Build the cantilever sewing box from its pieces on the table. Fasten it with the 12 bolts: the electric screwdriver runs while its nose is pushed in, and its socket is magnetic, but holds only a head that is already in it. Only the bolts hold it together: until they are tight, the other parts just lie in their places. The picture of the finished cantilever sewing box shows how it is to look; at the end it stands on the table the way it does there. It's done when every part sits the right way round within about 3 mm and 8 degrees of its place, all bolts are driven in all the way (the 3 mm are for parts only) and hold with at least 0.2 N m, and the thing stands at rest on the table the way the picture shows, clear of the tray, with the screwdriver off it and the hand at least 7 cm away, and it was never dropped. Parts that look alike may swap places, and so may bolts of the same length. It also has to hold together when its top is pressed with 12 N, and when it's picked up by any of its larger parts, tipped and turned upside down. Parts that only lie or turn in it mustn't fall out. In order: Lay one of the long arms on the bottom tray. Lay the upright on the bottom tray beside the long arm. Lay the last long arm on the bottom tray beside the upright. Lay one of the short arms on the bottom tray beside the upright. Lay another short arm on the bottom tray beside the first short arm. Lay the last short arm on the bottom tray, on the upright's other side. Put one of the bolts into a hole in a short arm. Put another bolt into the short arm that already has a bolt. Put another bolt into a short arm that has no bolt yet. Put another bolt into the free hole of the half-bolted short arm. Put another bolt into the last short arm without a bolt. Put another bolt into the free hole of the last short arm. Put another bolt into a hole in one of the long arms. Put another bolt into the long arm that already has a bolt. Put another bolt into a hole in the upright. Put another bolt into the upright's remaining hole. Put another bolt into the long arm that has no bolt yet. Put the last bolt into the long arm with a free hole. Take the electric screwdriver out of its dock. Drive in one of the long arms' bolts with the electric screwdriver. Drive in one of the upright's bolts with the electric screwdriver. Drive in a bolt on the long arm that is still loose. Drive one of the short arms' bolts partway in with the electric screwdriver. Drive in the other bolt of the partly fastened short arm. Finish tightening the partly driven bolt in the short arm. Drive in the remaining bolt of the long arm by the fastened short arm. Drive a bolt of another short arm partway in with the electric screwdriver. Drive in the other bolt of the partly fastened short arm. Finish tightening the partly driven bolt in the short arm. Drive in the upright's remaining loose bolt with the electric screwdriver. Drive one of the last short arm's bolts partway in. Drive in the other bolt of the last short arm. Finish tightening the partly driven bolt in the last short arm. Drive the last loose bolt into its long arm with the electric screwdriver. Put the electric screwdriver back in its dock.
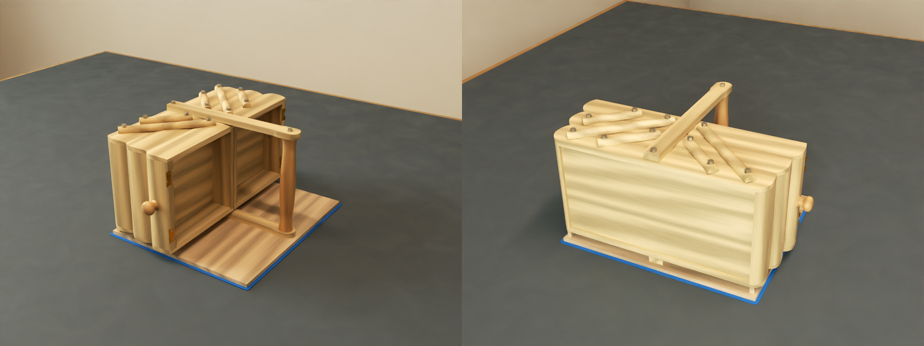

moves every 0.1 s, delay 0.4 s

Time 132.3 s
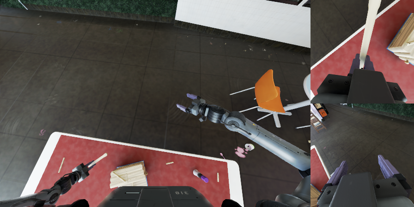C569 R546658317441553561571498570094e640597225 L383730215525589538552520417017e359593199 E500569

L544497483506536510500
L544497484506536511500
L543498486506536512500
L543500486505535513500
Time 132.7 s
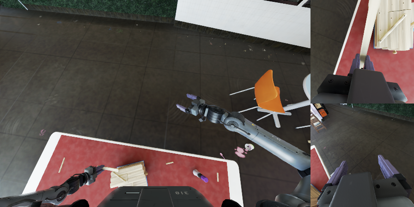C569 R546659317441553561571498570094e639597225 L403731207536590523498525403017e360595201 E500569

L542500484504535514500
L543500483502534516500
L540501484499532516500e521537502
L534505487497528515500
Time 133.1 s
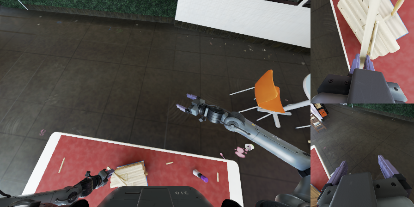C569 R546659317441553561571498570094e639597225 L422730200530595513444528422017e361599202 E500569

L524509492497522513500
L514513495498514508500
L506515499499507504500
L501512500
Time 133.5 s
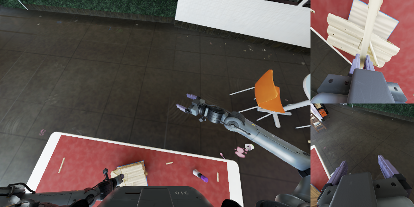C569 R546659317441553561571498570094e639597225 L440731193512599503409512460017e368612201 E500569

L500508500
hold
hold
hold
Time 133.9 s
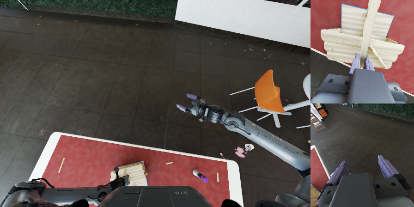C569 R546659317441553561571498570094e640597225 L446736191501600500402501478017e377623203 E500569

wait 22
L499503500
L499507500499500501500
L499508500
L499507500
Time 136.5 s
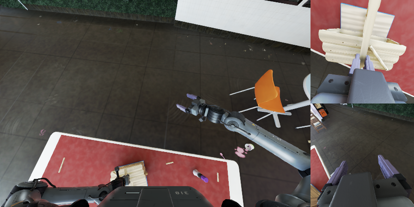C569 R546659317441553561571498570094e640597225 L446738191501600500403501478017e378624202 E500569

L499505499
L500503500
hold
L500500500
